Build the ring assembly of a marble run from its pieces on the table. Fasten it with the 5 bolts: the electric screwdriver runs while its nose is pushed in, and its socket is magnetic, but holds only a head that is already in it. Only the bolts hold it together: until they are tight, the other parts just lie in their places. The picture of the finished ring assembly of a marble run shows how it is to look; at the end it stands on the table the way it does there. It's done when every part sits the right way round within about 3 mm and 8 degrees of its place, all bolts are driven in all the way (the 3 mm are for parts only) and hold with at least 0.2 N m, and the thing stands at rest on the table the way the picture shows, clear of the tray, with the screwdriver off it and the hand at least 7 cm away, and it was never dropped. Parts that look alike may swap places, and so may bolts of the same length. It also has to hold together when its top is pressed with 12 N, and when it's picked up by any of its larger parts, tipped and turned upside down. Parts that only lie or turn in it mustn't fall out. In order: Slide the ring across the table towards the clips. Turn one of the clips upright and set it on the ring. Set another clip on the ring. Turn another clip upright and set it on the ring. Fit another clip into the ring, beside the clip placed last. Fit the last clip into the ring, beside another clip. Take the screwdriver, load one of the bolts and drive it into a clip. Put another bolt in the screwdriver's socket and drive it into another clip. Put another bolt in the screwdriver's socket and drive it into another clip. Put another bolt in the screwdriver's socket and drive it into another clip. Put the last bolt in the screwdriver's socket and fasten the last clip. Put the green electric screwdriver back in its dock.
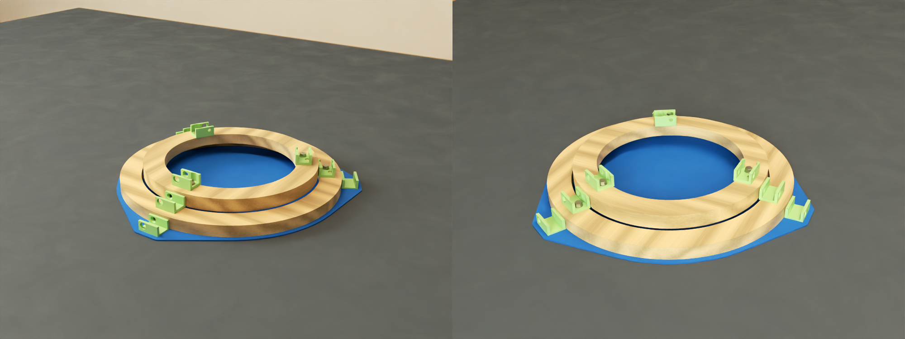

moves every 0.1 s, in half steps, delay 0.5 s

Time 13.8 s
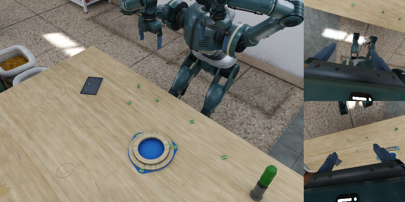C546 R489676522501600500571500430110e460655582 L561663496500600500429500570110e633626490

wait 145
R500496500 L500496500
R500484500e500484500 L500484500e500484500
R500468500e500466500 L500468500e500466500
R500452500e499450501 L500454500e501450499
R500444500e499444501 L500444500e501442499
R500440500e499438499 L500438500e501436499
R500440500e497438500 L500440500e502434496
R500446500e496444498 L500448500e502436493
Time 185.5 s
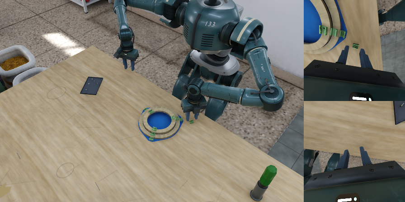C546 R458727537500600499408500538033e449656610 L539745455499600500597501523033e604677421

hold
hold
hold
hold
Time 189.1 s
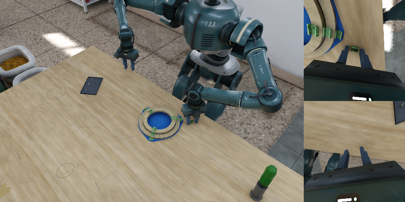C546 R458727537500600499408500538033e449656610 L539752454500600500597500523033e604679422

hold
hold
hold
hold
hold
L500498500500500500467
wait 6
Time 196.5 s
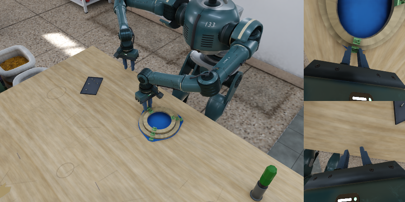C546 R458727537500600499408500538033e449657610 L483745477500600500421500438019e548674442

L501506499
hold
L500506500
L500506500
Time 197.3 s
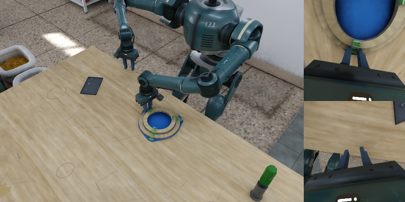C546 R458727537500600499408500538033e449657610 L483748476500600500421500438019e548675442

L500500500
hold
hold
hold
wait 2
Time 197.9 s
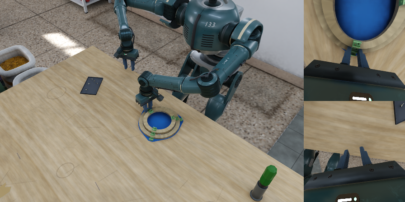C546 R458727537500600499408500538033e449657610 L483749476500600500421500438019e548676442

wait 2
L500500500500500500515
L500500500500500500511
hold
L500500500
hold
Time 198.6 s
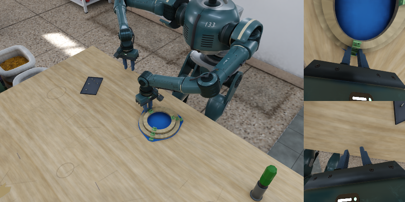C546 R458727537500600499408500538033e449657610 L483748476500600500421500438019e548676442

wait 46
R500500500500500500503
R492502499500504500500 L500496500
R480506499500508500488 L500492500
R459514499500518500500 L503480495
R439520498500528500482 L509472489500502500505
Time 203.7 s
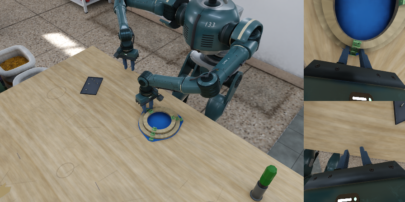C546 R458727537500600499408500538033e449657610 L483748476500600500421500438030e548676442

R421522498500538500500 L524464473
R407524497500544500496 L538460456500504500500
R400522495500546500500 L556460437500506500500
R398520497501546501497 L568462426500506500500
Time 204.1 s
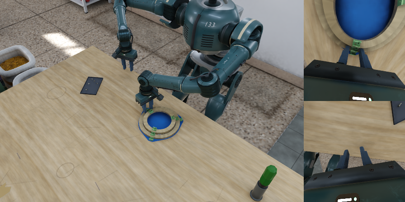C546 R453728537500600499410500544025e449657610 L483747476500600500421500438030e548674441

R397518495500546503500 L576462422500506500500
R397520495499548501500e485500459 L574460421500506500505
R398522497500548500500 L574462421501506499500
R401524497501546501500 L574464421501508499500
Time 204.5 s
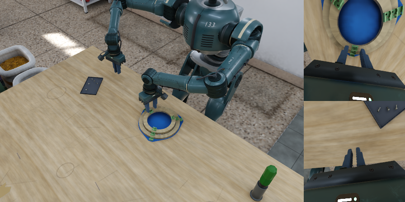C546 R435733536500600500427500569012e448658607 L491738467500600500419500441035e557669433

R415526498501538501500 L574466424499508499500
R431528497500532503503 L573462422499506499505
R455526497499520501503 L571462424499506499500
R476524500499510501497 L573462422501506499500
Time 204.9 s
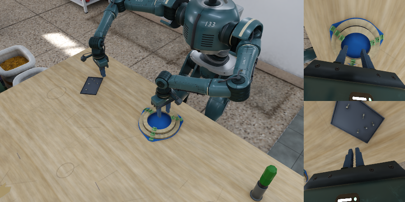C546 R413737535500600500455500589008e445659599 L506730451499600500417499444040e576663423

R492518499 L573460422501506499500
R497512500501502501500 L571462421499506499505
R500506500 L571460421499506499500
R500504500 L573460422500506500503
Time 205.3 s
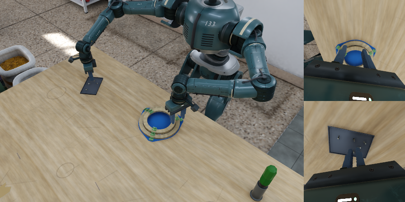C546 R399743535500600500477500597011e443662590 L522723435499600500414499449045e596660420

L576460420500506500500
L576462420500506500500
L574464421499506499500
L574464421499506499505
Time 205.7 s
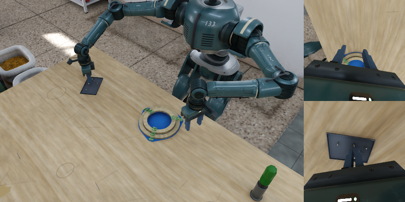C546 R398746535500600500479500598006e442664588 L537714418500600500412500453050e612657420

L573462422499506499500
L574462421500506500500
L573464422500508500500
L573466419499508499503
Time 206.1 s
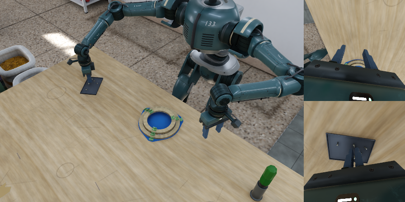C546 R398746535500600500479500598006e442664588 L553706401499600500410499457053e625656423

L574474421499506499500
L576482420499506499500
L574492421499506499500e490488498
Re500496500 L567498427499506499500
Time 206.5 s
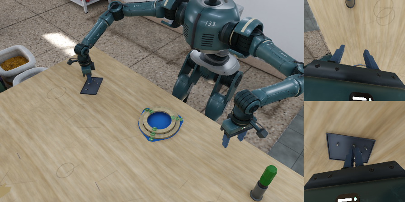C546 R398746535499600500479500598006e442664588 L568698385499600500408499461058e630655426

L550498445499504499500
L530500465500504500500
L514502482
hold
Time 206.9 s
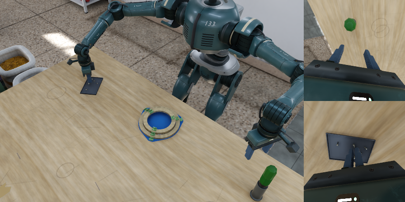C546 R398746535499600500479500598006e442664588 L584694368500600500406500466061e630654425

hold
L500500500
hold
hold
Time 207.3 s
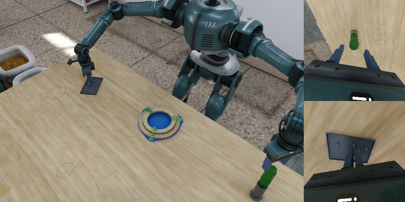C546 R398746535499600500479499598006e442663588 L592694360499600501405499468061e627652424

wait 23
R500506500
R500510500
R500512500
R500512500
R500512500
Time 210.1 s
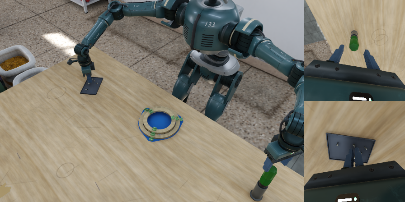C546 R398746535499600500479500598006e442663588 L592694360500600500405500468061e627652424

R500510503
R500508503
R499508501
R500506500
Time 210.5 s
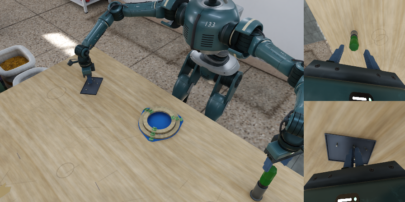C546 R398748535500600500479500598006e442664587 L592694360500600500405500468061e627652424

R500506500
R500506500
R500506500
R500506500
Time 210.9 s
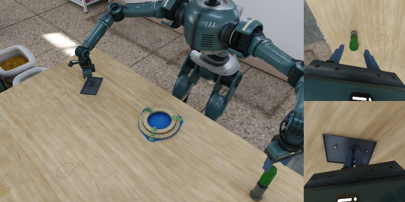C546 R398750535500600500479500598006e442665587 L592694360500600500405500468061e627652424

R500508500
R500500500
hold
hold
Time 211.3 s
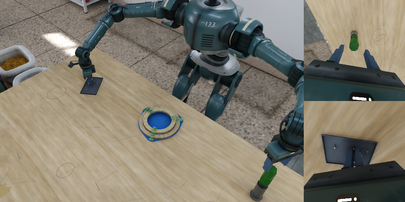C546 R398751535499600500479500598006e442666587 L592694360499600500405500468061e627652424

hold
hold
hold
R500500500500500500493
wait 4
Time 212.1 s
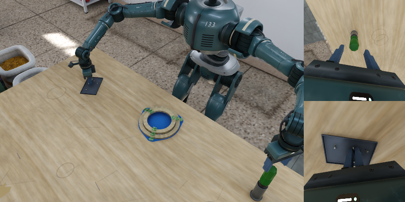C546 R398751535500600500479500598006e442666587 L592694360500600500405500468061e627652424

hold
hold
hold
hold
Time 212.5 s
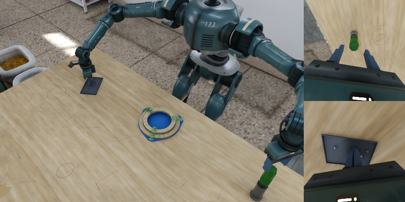C546 R398751535500600500479500598002e442666587 L592694360500600500405500468061e627652424

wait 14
L500502500500500500503
L500506500500498500500
L501516501500496500493
L501528501500494500500
L501540501500494500488
L499550501500494500500
L500558500
L500560500
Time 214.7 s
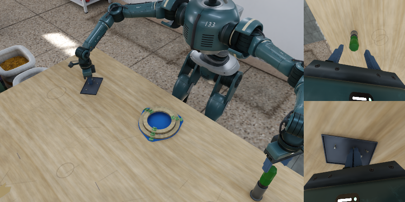C546 R398751535500600500479500598002e442666587 L592696360500600500406500467064e627653425

L500554500
L500542500
L500528500
L500516500
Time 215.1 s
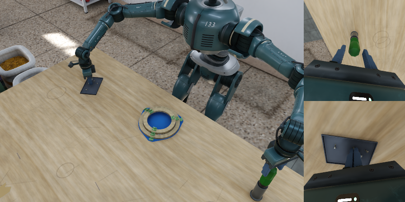C546 R398751535500600500479500598002e442666587 L592706360500600500407500463052e629656425

L499508499
hold
hold
L500500500499500499460
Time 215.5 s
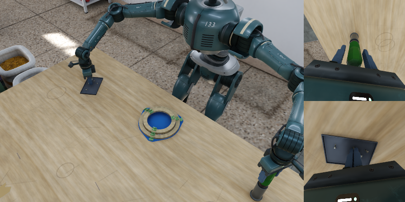C546 R398751535500600500479500598002e442666587 L592715360500600500407500463052e629659425

L500500500499500499460
L501500501500498500460
L501500501500498500463
hold
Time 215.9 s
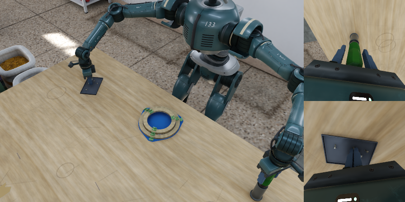C546 R398751535500600500479500598002e442666587 L592716360500600500407500463052e629659425

L500500500500500500500
hold
hold
hold
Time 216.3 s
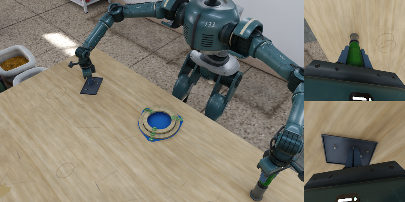C546 R398751535500600500479500598002e442666587 L592716360500600499407500463033e629659425

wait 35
L500498500
R500496500 L500494500
R500488494499498501500 L500486500
R501478480497490505500 L500474500
R505470461495478512500 L500458500
R510468433493462519500 L500448500
R515468409489448526500 L499438501
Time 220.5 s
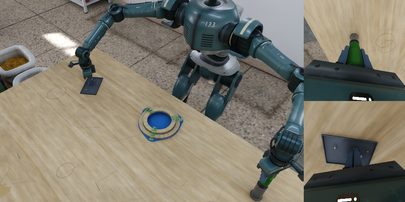C546 R398751535500600500479499598002e442665587 L592716360500600500407500463033e629659425

R519470392484440530500 L499430501
R521468388478436530500 L497424503
R531470390474432528500 L494424505500502500500
R543476401469430525500 L485432513500504500500
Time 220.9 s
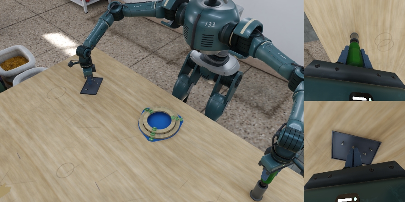C546 R399745527491600496464500593002e442663587 L592709360500600499407500463033e629657425

R561484412463426522500e502508517 L470446529500506500500
R571490426461426516500 L456462547500510500500
R579494438461428510500 L445478559500512500500
R580496448463432506500 L441488566500514500500
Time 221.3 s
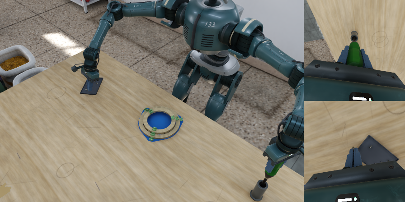C546 R403739504477594475426500567002e442662584 L591694361500600500407500463033e628653425

R578494455462436502500e510568520 L438492566501514501500
R579494462463438498500e517590517 L439494564501512501500e497494500
R582496472465438494500e522596507 L438496566503512500500
R597498486464434489500 L430496572500516500500
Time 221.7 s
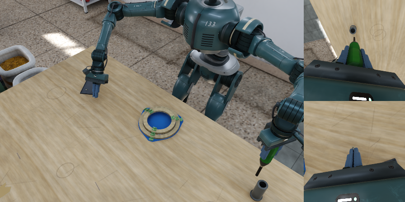C546 R418736488488580441402501521002e442665587 L583686369500600499405500469033e629651425

R613504501463432485500 L423498579500518500500
R619504517464432481500 L421498583500516500500
R622506529469432477500 L423498585503516500500
R616504531473438476500 L421496583501516501500e458484489
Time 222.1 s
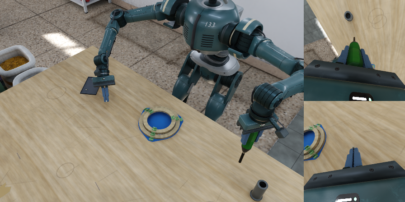C546 R434735479520562424403501475002e445681590 L570685383500600500402500478033e629650425

R599504527480446478500 L421496583501518501500
R572504521487460482500 L421498583500518500500
R543504513494476490500 L423500582500516500500
R518502505496490496500 L422498580500516500500
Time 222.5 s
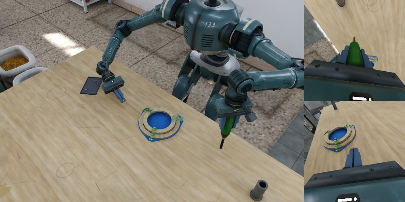C546 R458736482563538432426500432002e450694587 L554685400500600500400500490033e623650423

L421498583500518500500e426482498
R500500500 L421496583501518501500
L423496582501516501500
L424496580500516500500
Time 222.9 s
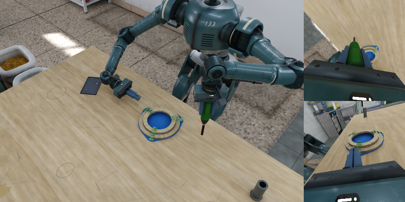C546 R474737486584522450449500414002e453700580 L538685417500600500400500503033e611647421

L423498582500518500500
L423498582500518500500
L424498580501516501500e413486529
L423498582501516501500
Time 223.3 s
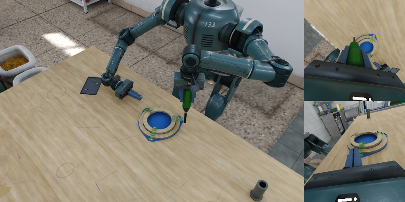C546 R475737487585521451450500413002e453701580 L522685434500600500401500515033e594644421

L423498582499516501500
L421500583499518501500
L424504580500518500500
L426512579501516501500
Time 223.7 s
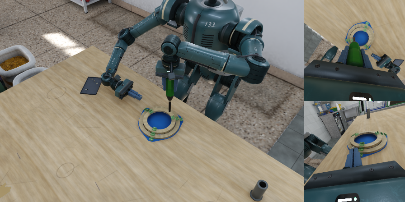C546 R475737486585521451450500413002e453701580 L506685451500600500404500527033e575642426

L427518575501516501500
L435522568499514501500
L449524554499510501500
L467526535501508501500
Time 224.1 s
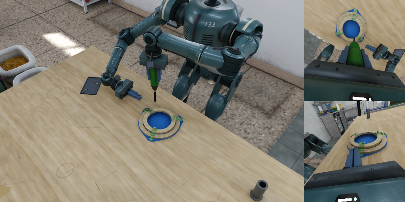C546 R475737487585521451450500413002e453701580 L489685468500600500408500539033e556641436

L482524516
L494518505
L500510500
L501502499
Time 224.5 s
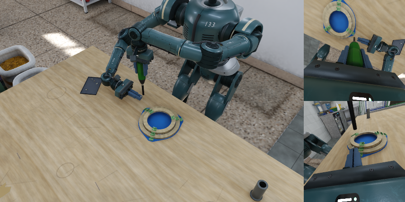C546 R475737487585521451450500413002e453701580 L476690483500600500412500548033e542643448

hold
hold
hold
hold
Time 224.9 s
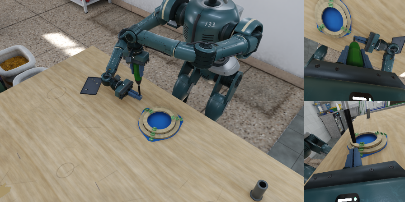C546 R475737487585521451450500413002e453701580 L474695485500600501413499550033e540645450

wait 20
L503500503
L504504504
L505508506
L505508506
L504506504
R500498500 L503504503
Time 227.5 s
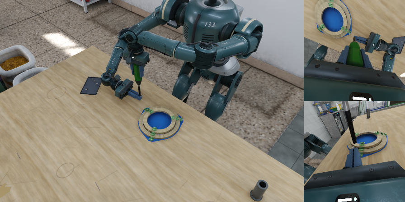C546 R475737487585521451450500413002e453701580 L474695485500600501413499550033e540645450

L501504501
L501504501
L500502500
L500502500
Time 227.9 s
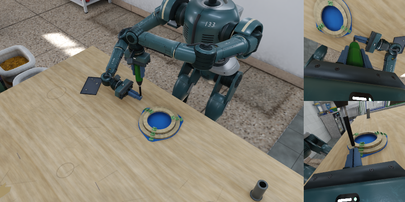C546 R475737487585521451450500413002e453701580 L475697486500600500413499550033e541646449

L500502500
L500504500
R500498500 L500498500
hold
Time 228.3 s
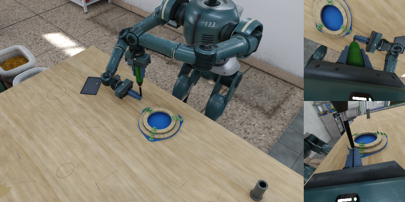C546 R475736487585521451450500413002e453701580 L475698486500600500413499550033e541647449

hold
hold
hold
hold
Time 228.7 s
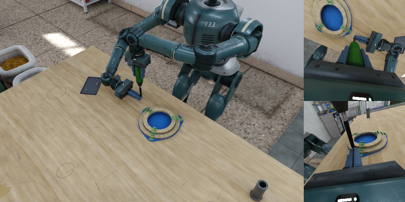C546 R475737487585521451450500413002e453701580 L475698486500600501413499549033e541647449

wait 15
L501498501500492500500
L504498502497478500500
L504498502499464499500
L501500501500454500500
L500500500501450499500
L499500499500450500500
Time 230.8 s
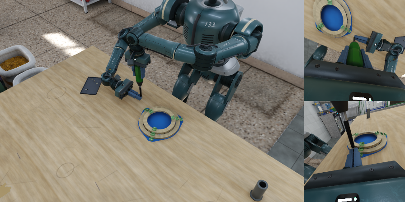C546 R475737487585521451450500413002e453701580 L475698486500600501412499548033e541647449

L500498497500452500500
L503500497500454500500
L503500497500478500500
L501500499499518499500
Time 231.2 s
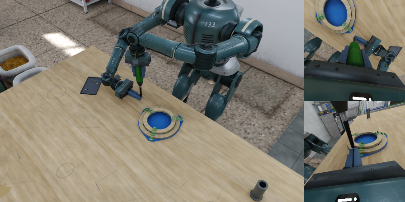C546 R475737487585521451450500413002e453701580 L475698487500600500402500519033e541646449

L499500501499556499500
L499500501497582500500
L499500501500596500500
L499500501500598500500
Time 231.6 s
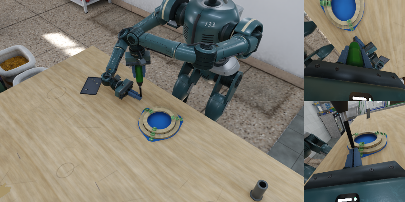C546 R475737486585521451450500413002e453701580 L475698486499600501400499491033e541646449

L499500501500596500500
L499500501500592500500
L499500501500576500500
L500500503499548501500
